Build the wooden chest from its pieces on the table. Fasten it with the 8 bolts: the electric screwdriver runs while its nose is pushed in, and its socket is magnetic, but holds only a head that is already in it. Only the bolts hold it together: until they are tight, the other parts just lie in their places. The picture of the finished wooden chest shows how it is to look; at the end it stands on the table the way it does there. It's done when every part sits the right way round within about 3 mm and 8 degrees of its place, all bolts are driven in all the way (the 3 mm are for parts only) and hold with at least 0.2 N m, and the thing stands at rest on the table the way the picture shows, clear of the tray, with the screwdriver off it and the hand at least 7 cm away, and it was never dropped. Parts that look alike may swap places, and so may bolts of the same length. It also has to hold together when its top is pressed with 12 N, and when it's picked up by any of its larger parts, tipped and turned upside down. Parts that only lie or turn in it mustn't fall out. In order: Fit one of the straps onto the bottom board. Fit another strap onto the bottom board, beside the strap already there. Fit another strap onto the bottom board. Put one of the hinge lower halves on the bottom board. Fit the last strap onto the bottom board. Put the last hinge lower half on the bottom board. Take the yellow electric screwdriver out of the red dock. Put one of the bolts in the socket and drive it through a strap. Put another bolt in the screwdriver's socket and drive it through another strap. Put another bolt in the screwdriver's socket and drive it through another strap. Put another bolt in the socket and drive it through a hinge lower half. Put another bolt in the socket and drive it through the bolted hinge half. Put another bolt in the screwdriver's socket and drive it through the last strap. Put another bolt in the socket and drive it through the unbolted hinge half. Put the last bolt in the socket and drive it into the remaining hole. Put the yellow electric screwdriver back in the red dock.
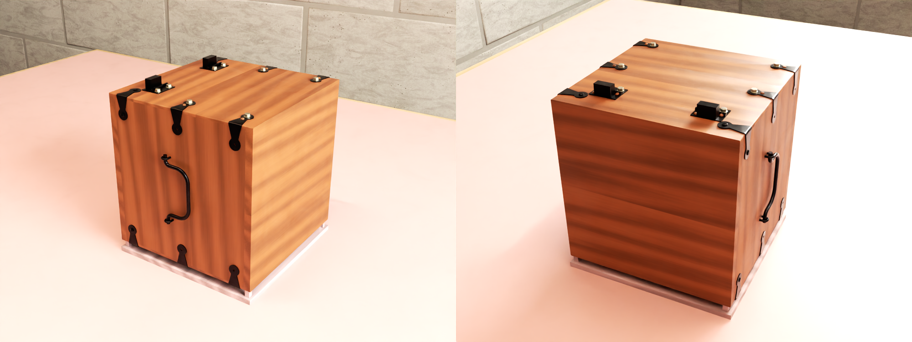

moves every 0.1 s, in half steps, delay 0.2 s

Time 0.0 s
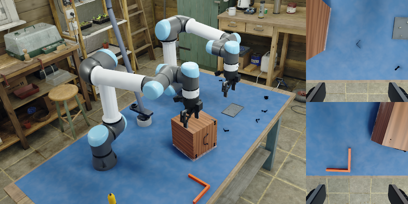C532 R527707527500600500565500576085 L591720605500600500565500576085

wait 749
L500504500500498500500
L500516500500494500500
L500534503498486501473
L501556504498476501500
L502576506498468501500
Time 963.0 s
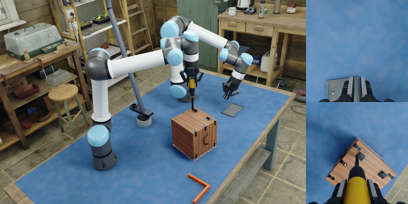C532 R536697600500600500597500478030 L597755648464593500429473565008

L523592533505472464500
L515582523502478470500
L508568514503486480500
L505548506501494489500
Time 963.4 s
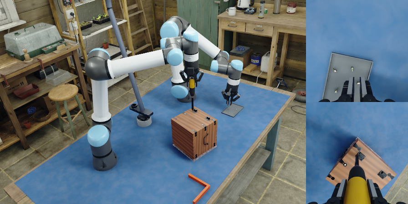C532 R536697600500600500597500478030 L604774657490600500411491545008

L501530502
L500514500
L500506500
hold
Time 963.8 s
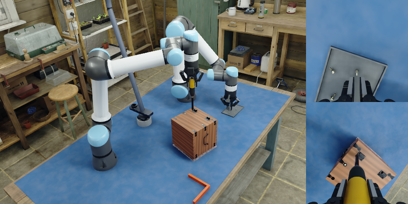C532 R536697600500600500597500478030 L605785659499600501408499539008

hold
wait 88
L500502500
L498506501
L498508501
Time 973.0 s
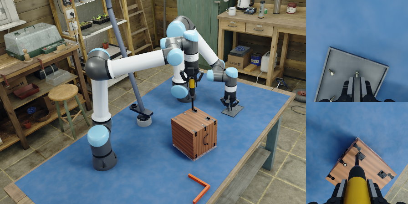C532 R536697600500600500597500478030 L605786659500600501408499540008

L501508502
L501508502
L500508500
hold
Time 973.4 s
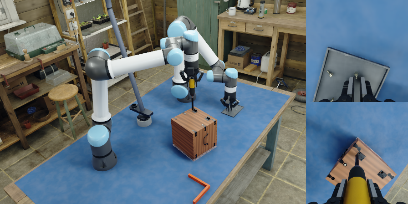C532 R536697600500600500597500478030 L605787659500600501408499540008

L500504500
hold
hold
hold
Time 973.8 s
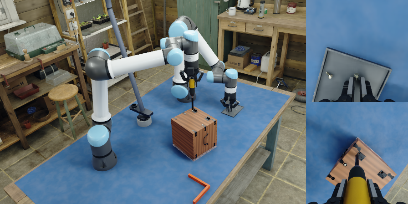C532 R536697600500600500597500478030 L605788659500600500408500540008

hold
hold
hold
hold
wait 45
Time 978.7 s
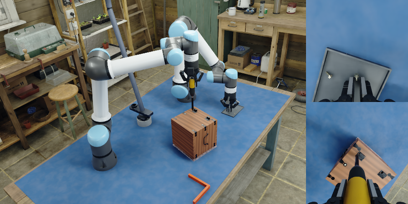C532 R536697600500600500597500478030 L605788659500600500408500540008

hold
hold
hold
hold
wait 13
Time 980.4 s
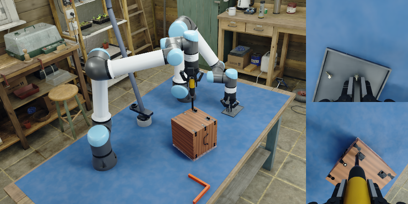C532 R536697600500600500597500478030 L605788659500600500408500540008

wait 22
L500502500500500500495
hold
hold
hold
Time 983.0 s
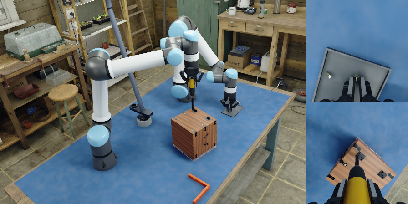C532 R536697600500600500597500478030 L605788659500600500408500540002

hold
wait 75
R499500498
hold
R500502500
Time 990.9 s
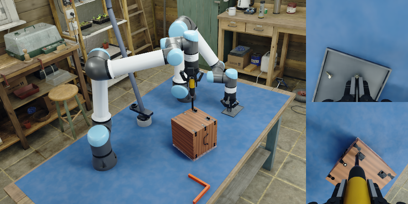C532 R536697600500600500597500478030 L605788659500600500408500540002

hold
R500502500
R500502500
R500502500
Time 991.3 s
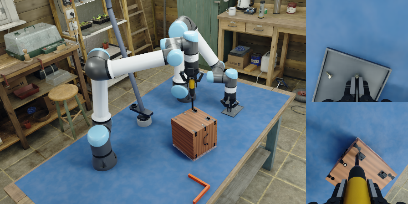C532 R536698599500600500597500478030 L605788659500600500408500540002

R500502500
hold
R502502499
hold
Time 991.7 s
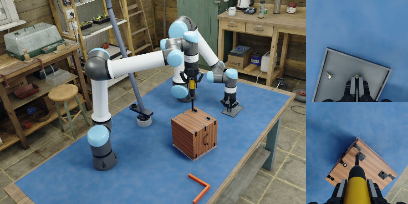C532 R536699599500600500597500478030 L605788659500600500408500540002

R500502500
hold
hold
hold
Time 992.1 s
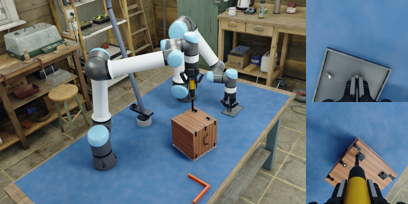C532 R536699599500600500597500478030 L605788659500600500408500540002

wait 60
R500504500
R500510500
R500512500
R500512500
hold
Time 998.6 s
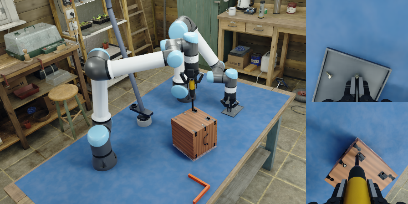C532 R536700599500600500597500478030 L605788659500600500408500540002

hold
R500510500
R500512500
hold
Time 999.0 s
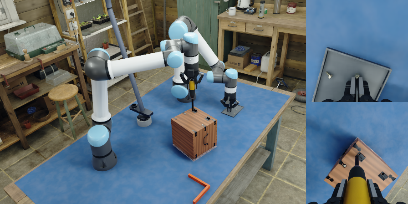C532 R536700599500600500597500478030 L605788659500600500408500540002

hold
hold
R500512500
hold
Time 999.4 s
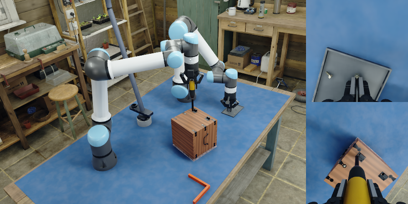C532 R536701599500600500597500478030 L605788659500600500408500540002

hold
hold
hold
hold
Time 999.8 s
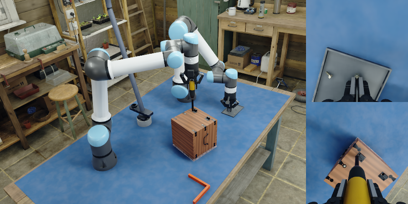C532 R536701599500600500597500478030 L605788659500600500408500540002

R500512500
hold
hold
hold
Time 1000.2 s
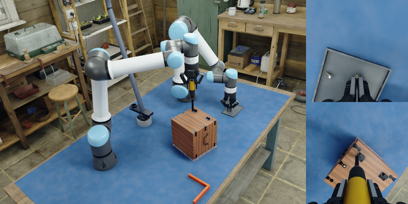C532 R536701599500600500597500478030 L605788659500600500408500540002

hold
R500512500
hold
hold
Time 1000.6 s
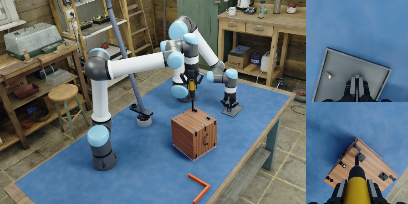C532 R536701599500600500597500478030 L605788659500600500408500540002

hold
hold
R500512500
hold
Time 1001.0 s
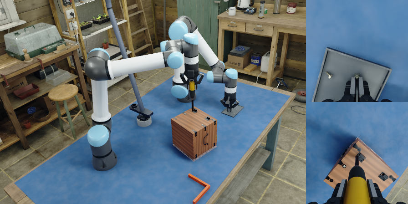C532 R536701599500600500597500478030 L605788659500600500408500540002

hold
hold
hold
hold
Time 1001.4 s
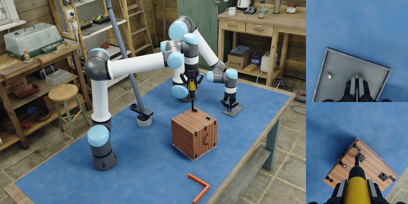C532 R536701599501600500598499478030 L605788659500600500408500540002

hold
hold
hold
hold
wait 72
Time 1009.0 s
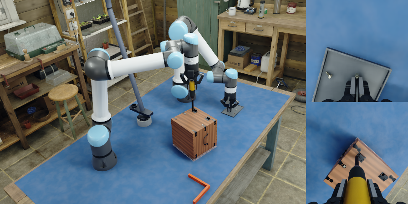C532 R536701599501600500597499478030 L605788659500600500408500540002

hold
hold
hold
hold
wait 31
